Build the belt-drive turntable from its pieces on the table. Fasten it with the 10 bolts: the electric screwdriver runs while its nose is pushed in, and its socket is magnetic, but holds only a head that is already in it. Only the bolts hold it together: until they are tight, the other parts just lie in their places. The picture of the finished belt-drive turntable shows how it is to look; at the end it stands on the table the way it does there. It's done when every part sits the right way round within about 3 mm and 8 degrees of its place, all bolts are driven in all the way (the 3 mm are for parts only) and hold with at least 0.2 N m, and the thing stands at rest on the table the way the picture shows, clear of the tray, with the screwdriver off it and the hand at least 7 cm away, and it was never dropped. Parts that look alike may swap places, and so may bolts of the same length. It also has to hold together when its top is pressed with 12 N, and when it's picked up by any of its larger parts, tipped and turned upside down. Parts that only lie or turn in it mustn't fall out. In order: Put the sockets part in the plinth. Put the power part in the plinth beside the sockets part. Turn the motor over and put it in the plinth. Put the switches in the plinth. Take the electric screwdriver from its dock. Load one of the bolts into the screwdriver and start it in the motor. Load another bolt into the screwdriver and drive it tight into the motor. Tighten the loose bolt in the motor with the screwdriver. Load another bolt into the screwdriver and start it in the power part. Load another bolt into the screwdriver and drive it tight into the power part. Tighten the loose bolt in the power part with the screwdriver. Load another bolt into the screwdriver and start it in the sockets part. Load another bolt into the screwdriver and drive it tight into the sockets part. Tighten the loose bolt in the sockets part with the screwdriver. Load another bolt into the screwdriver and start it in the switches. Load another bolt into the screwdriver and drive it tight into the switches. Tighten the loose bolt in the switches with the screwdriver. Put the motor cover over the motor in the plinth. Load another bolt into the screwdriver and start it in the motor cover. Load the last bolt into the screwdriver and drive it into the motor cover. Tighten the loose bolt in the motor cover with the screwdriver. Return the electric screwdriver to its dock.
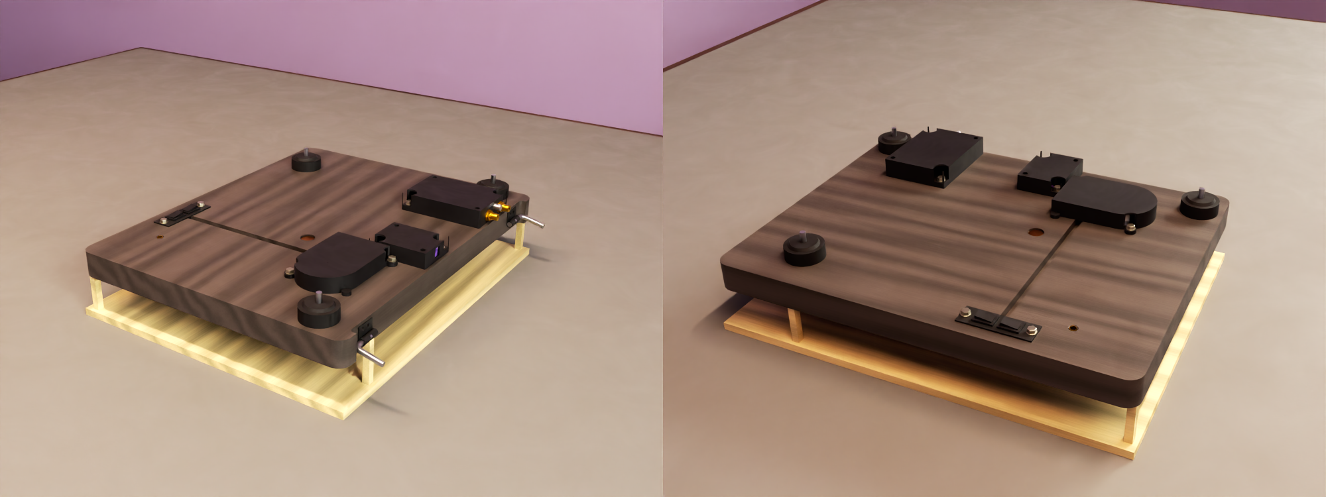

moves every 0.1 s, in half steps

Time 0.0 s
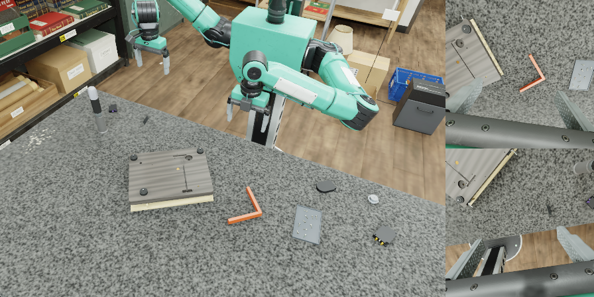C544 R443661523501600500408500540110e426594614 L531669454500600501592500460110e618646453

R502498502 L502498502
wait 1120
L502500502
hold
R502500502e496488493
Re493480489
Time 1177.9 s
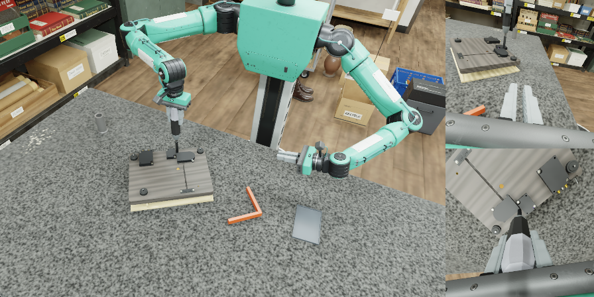C544 R468692483500600500405500532032e419645562 L566708461411522539540500592009e691685492

R500498502
hold
hold
hold
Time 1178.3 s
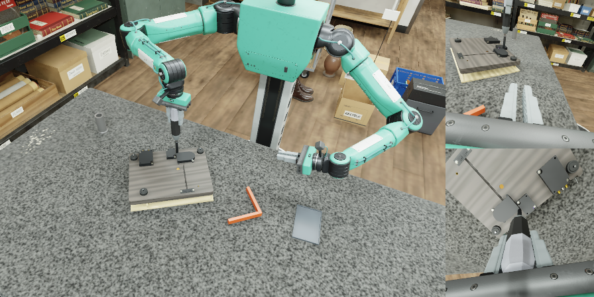C544 R468693483500600500405500532032e419645562 L565708461411522539540500592009e691685492

R500496502
hold
hold
hold
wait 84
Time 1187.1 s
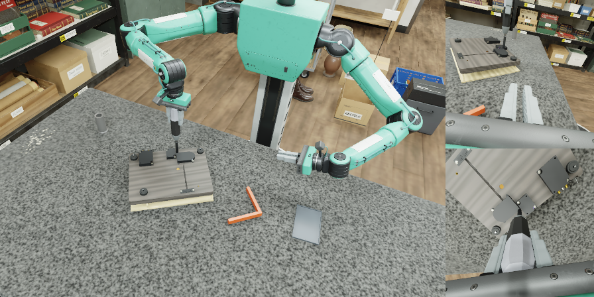C544 R468693483500600500405500532032e419645562 L565708461411522539540500592009e691685492

R499494504
hold
hold
R500498502
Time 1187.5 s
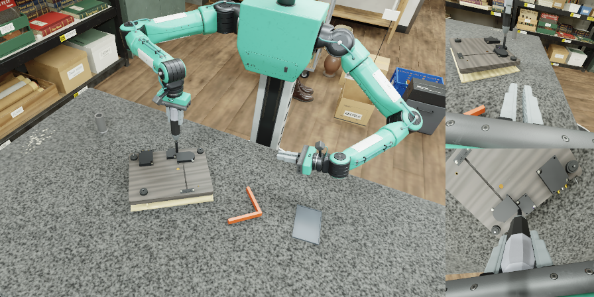C544 R467693483500600500405500532032e419645562 L565708461411522539540500592009e691685492

hold
hold
hold
hold
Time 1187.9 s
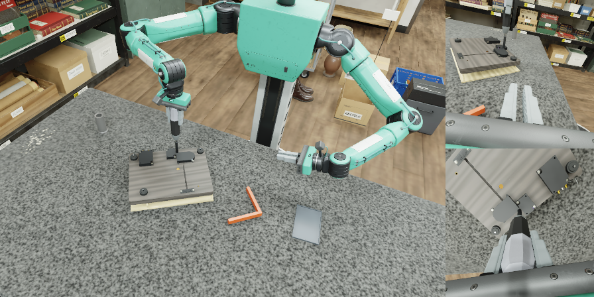C544 R467693483500600500405500532032e419645562 L566708461411522539540500592009e691685492

hold
hold
hold
hold
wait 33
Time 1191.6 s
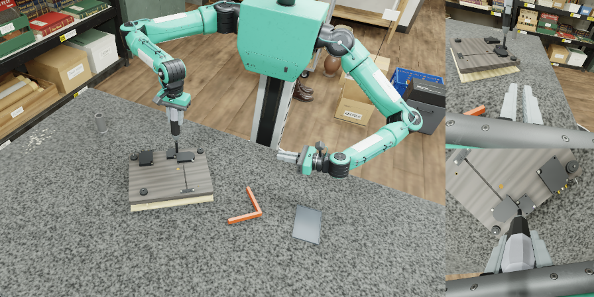C544 R467693483500600500405500532032e419645562 L566708461411522539540500592009e691685492

hold
hold
hold
hold
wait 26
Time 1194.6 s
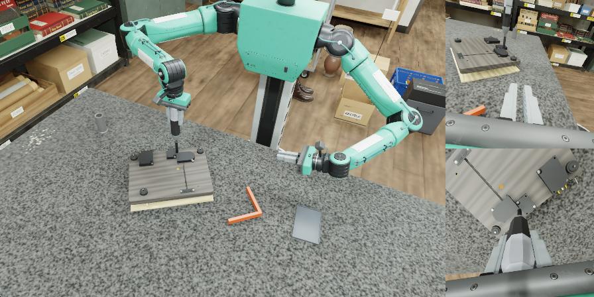C544 R467693483500600500405500532032e419645562 L566708461411522539540500592009e691685492

hold
hold
hold
hold
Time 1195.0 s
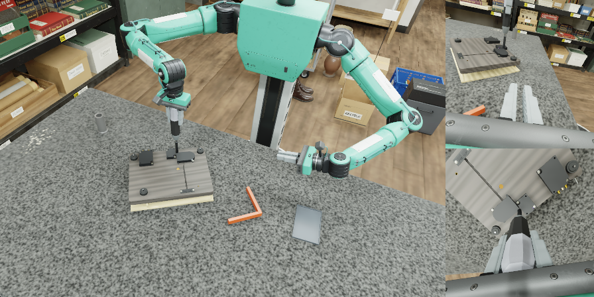C544 R467693483500600500405500532032e419645562 L566708461411522539540500592009e691685492

hold
hold
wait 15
R500500502
R500502502
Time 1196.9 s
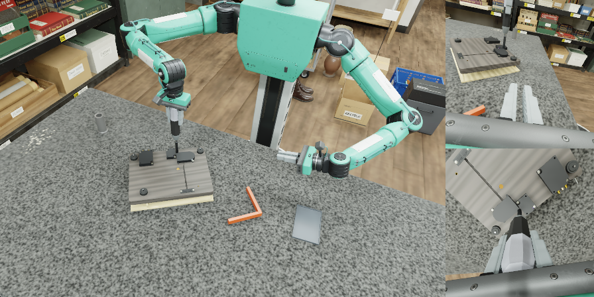C544 R467693483500600500405500532032e419645562 L566708461411522539540500592009e691685492

R500506502
R500508502
hold
hold
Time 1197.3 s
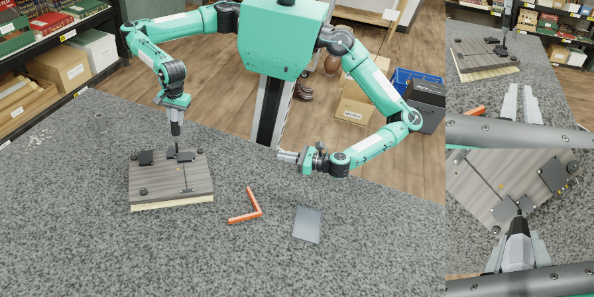C544 R468693483500600500405500532032e419646562 L566708461411522539540500592009e691685492

hold
L500498502
R498504502
hold
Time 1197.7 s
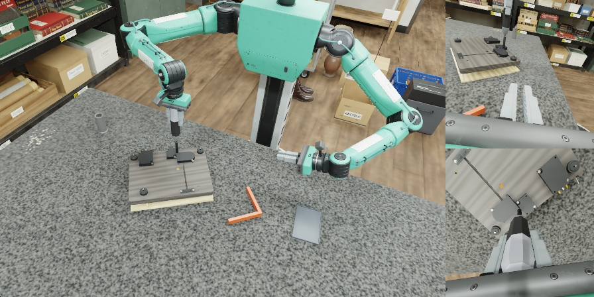C544 R468694483500600500405500531032e419646562 L566708461411522539540500592009e691685492

R500504502
hold
hold
R498500502
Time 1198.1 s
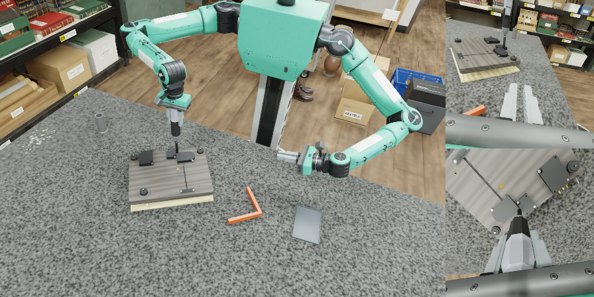C544 R468694483500600500405500532032e419646562 L566708461411522539540500592009e691685492

R498494502
R500492502
R500494502
hold
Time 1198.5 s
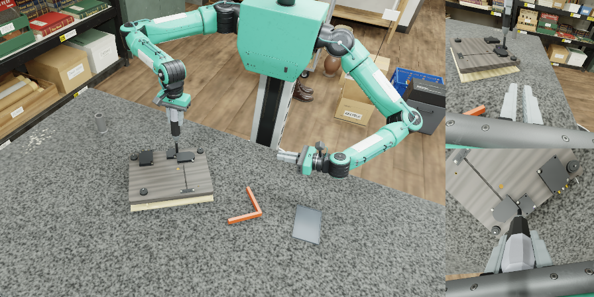C544 R467693483500600500405500532032e419646562 L566708461411522539540500592009e691685492

hold
hold
hold
hold
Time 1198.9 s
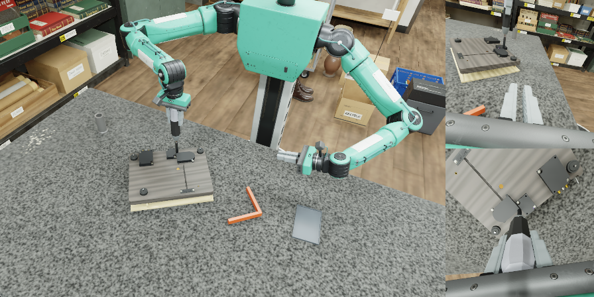C544 R467693483500600500405500532032e419646562 L566708461411522539540500592009e691685492

hold
hold
hold
hold
hold
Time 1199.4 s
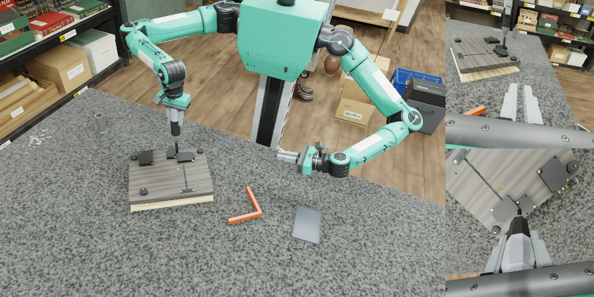C544 R467693483500600500405500532032e419646562 L566708461411522539540500592009e691685492

hold
hold
hold
hold
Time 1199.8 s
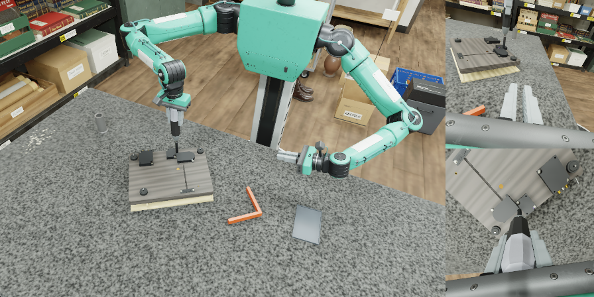C544 R467693483500600500405500532032e419646562 L566708461411522539540500592009e691685492

hold
hold
hold
hold
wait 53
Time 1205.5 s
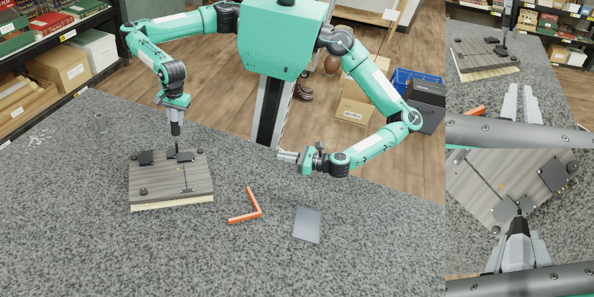C544 R467693483500600500405500532032e419646562 L566708461411522539540500592009e691685492

hold
hold
hold
hold
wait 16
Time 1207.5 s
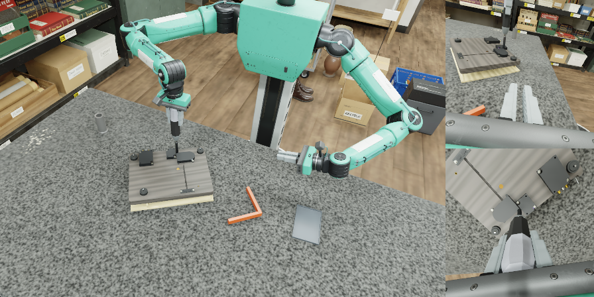C544 R467693483500600500405500532032e419646562 L566708461411522539540500592009e691685492

R500498502
R500502502
R500504502
R500508502
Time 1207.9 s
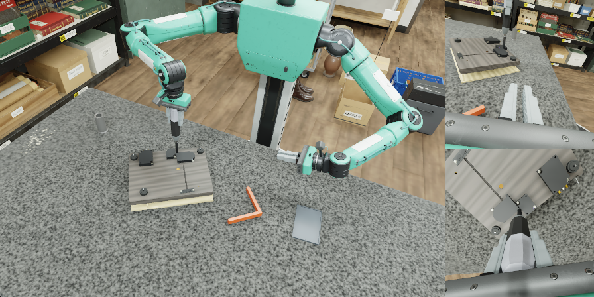C544 R468694483500600500405500532032e419646562 L566708461411522539540500592009e691685492

hold
R498506502
R500506502
hold
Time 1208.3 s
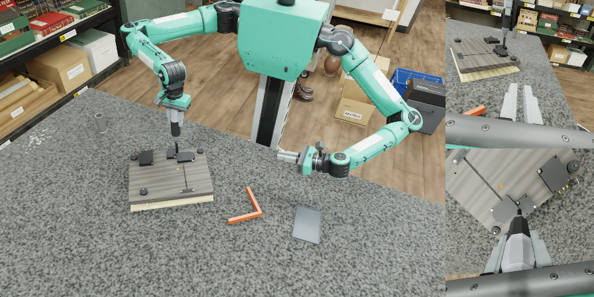C544 R468694483500600500405500532032e419646562 L566708461411522539540500592009e691685492

hold
hold
R500506502
hold
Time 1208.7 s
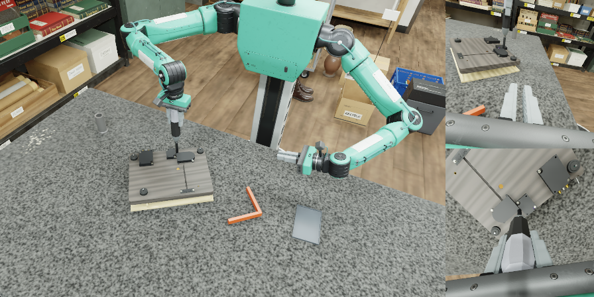C544 R468694483500600500405500532032e419646562 L566708461411522539540500592009e691685492

hold
hold
R498506502
hold
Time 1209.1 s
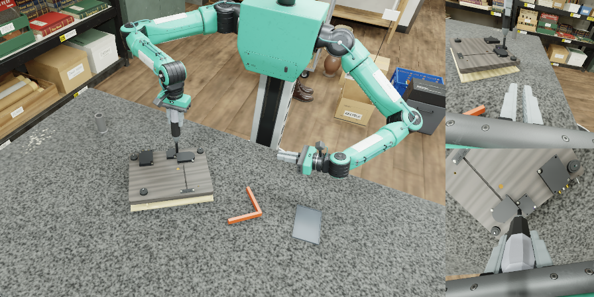C544 R468695483500600500405500532032e419646562 L566708461411522539540500592009e691685492

hold
hold
hold
hold
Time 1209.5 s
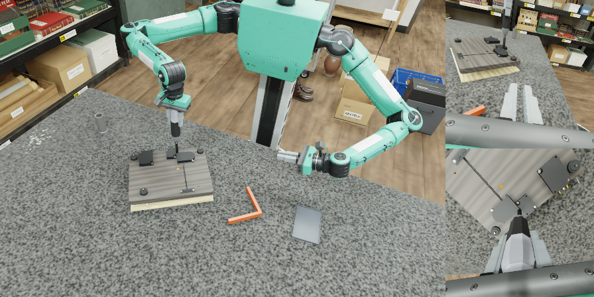C544 R468695483500600500405500532032e419647562 L566708461411522539540500592009e691685492

R500506502
hold
hold
hold
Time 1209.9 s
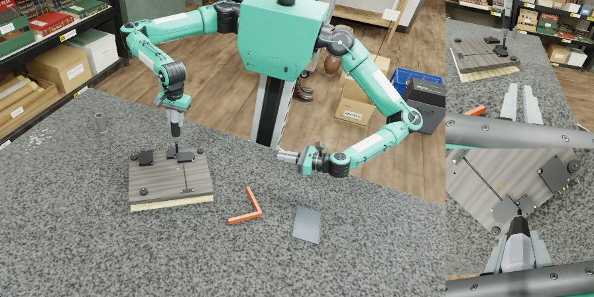C544 R468695483500600500405500532032e419647562 L566708461411522539540500592009e691685492

R498506502
hold
hold
hold
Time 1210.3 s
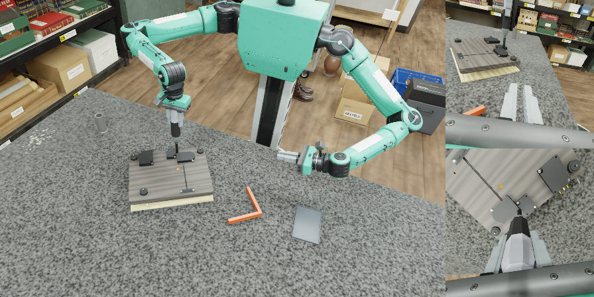C544 R467695483500600500405500532032e419647562 L566708461411522539540500592009e691685492

hold
hold
R498500502
R498494502
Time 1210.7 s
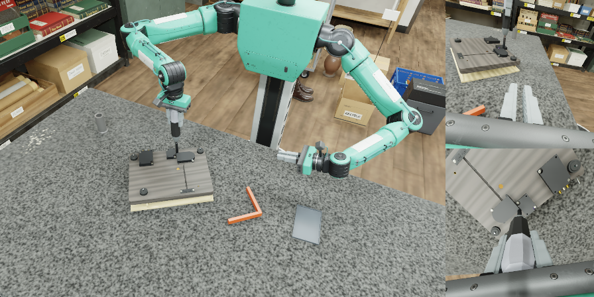C544 R467694483500600500405500532032e419647562 L566708461411522539540500592009e691685492

R498494502
hold
hold
hold
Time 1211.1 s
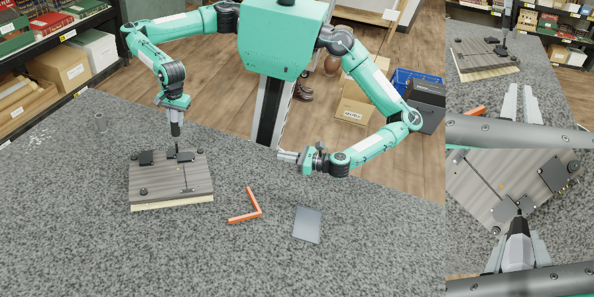C544 R467694483501600500405501532032e419646562 L566708461411522539540500592009e691685492

hold
hold
hold
hold
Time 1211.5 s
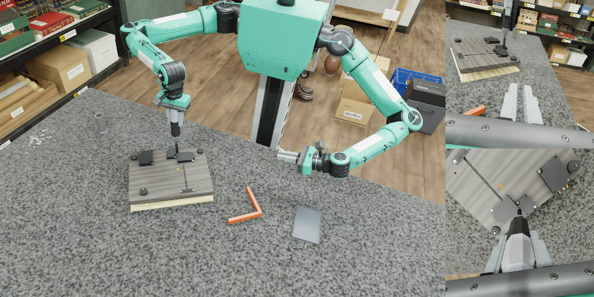C544 R467694483501600500405501532032e419646562 L566708461411522539540500592009e691685492

R500488502
R500472500
R515462493
R539468481
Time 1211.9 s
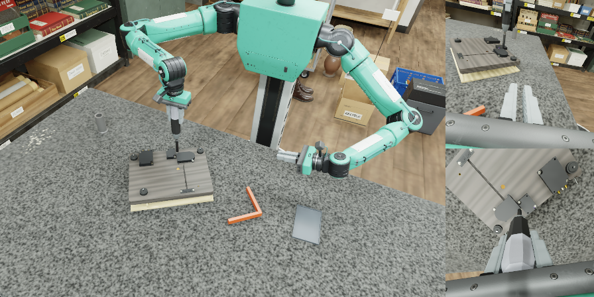C544 R469690482500600500405500532032e419645561 L565708461411522539540500592009e691685492

R561482470
R568492466e531496436
R559496470
R542496478
